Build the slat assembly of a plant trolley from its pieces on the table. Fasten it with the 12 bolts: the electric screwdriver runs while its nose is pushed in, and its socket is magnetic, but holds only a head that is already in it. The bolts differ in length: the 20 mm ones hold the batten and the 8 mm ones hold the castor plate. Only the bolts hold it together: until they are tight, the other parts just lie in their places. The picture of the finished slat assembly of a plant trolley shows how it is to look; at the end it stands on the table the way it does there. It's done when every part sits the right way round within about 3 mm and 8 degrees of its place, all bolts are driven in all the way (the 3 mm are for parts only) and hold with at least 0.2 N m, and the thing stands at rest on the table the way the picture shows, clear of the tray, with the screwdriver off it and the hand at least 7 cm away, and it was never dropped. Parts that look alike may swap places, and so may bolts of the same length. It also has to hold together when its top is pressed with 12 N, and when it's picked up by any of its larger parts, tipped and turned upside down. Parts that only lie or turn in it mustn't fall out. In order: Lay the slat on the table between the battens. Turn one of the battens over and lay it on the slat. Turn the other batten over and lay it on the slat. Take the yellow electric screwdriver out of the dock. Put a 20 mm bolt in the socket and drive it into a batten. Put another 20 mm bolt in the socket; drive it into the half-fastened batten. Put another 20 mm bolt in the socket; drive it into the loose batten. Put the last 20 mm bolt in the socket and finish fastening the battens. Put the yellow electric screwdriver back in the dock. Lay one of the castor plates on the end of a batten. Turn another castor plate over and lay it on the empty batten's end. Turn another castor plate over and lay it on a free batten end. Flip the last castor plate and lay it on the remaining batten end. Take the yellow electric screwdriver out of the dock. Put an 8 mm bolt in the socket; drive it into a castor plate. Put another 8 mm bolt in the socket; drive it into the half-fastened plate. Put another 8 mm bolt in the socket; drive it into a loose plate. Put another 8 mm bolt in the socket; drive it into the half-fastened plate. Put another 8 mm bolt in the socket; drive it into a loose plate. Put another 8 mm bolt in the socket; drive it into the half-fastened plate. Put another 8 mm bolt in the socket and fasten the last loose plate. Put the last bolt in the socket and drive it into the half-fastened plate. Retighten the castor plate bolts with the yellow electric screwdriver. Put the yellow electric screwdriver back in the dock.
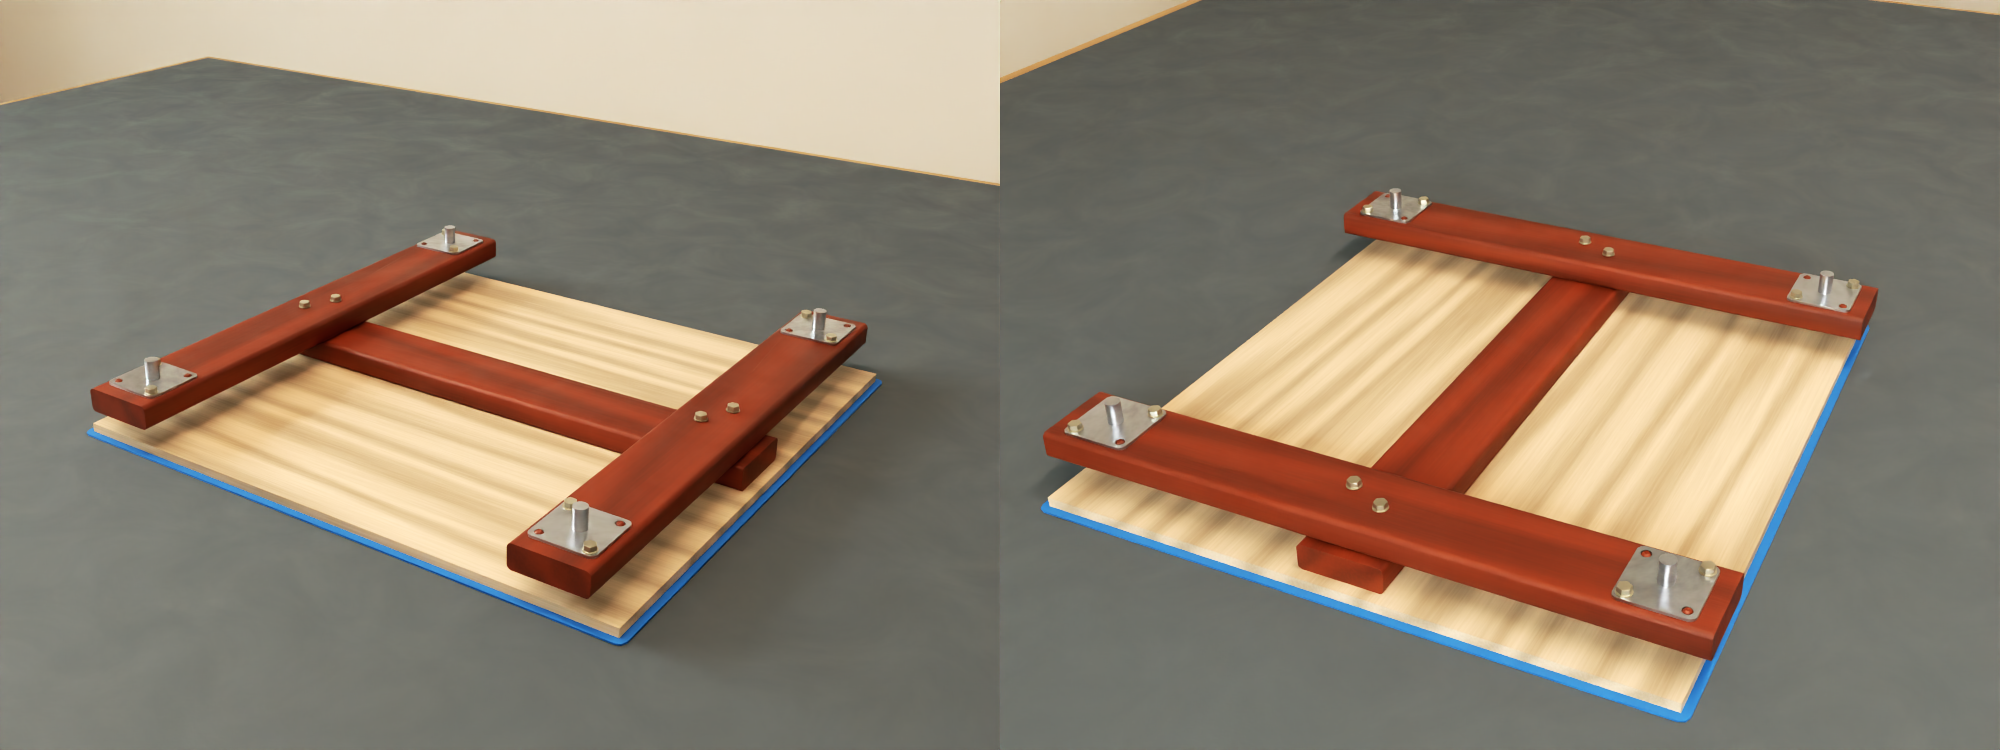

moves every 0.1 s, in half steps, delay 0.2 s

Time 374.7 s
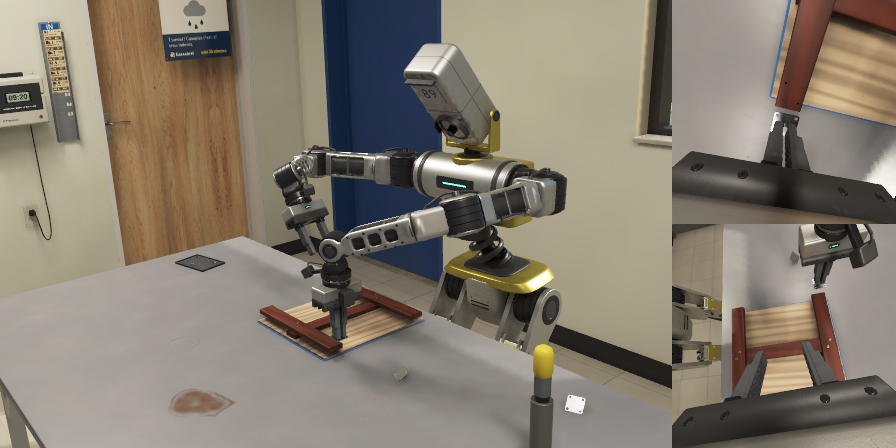C517 R481646668537582457425500434050e478606762 L490680612500600500579500561006e557605594

hold
hold
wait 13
L496502505
L492502513
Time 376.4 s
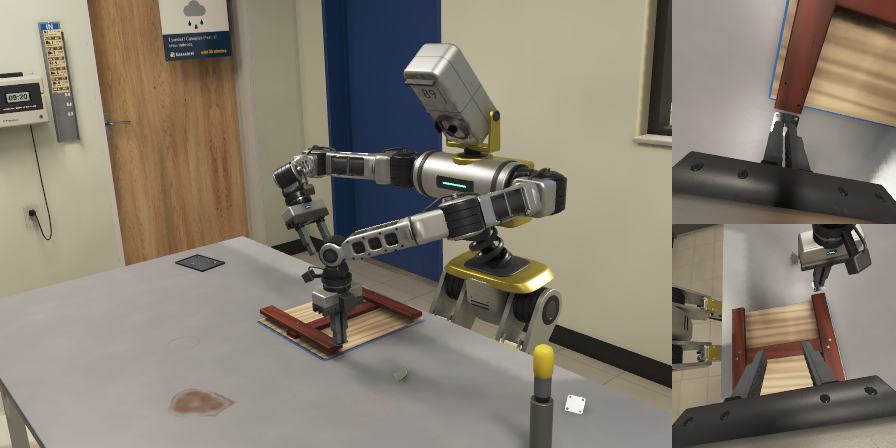C517 R481646668537582457425500434050e478606762 L490682612500600500579500561006e557606594

L485504523503502500500
L478502531
L478504531501500502500
L483508525501500502500
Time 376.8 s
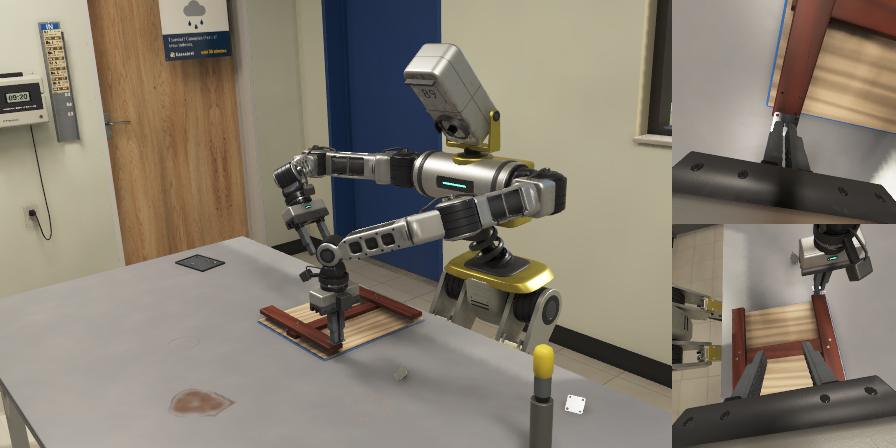C517 R481646668537582457425500434050e478606762 L488682615500600501580499560006e555607596

L489510515
L495512506
L498510501
L500510500
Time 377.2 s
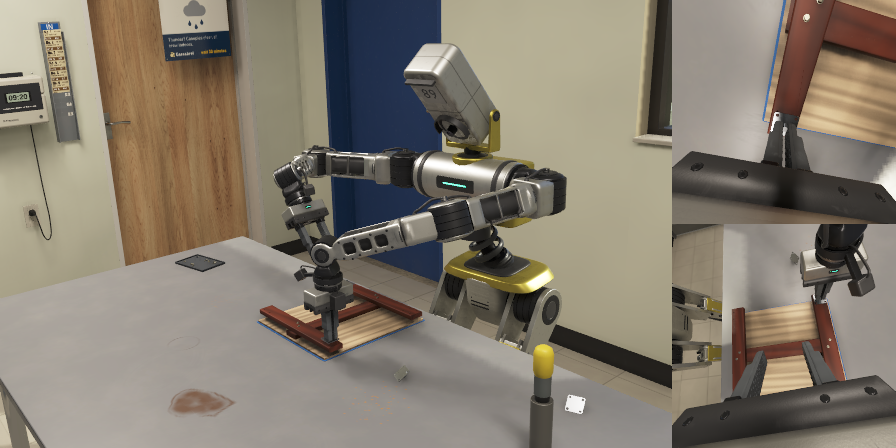C517 R481646668537582457425500434050e478606762 L485684619499600502580499560006e552609600

L500508500
L500506500
L502506499
hold
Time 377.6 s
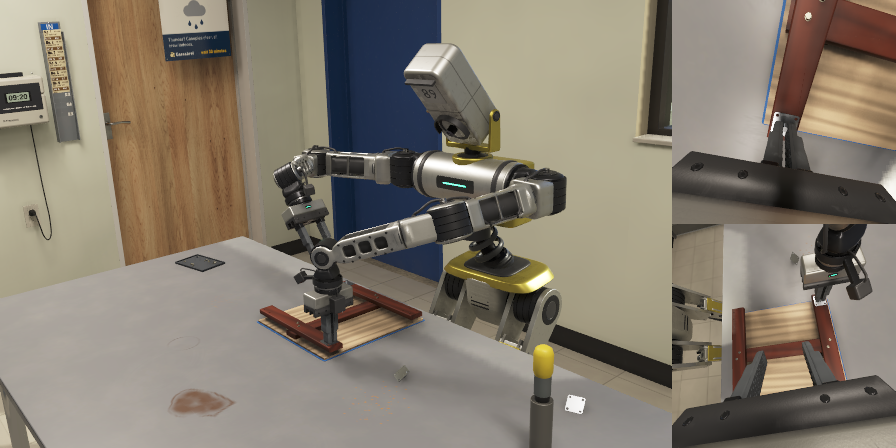C517 R481645668537582457425500434050e478606762 L484685620499600501580500560006e552610601

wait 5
L502506499500500500524
hold
hold
hold
hold
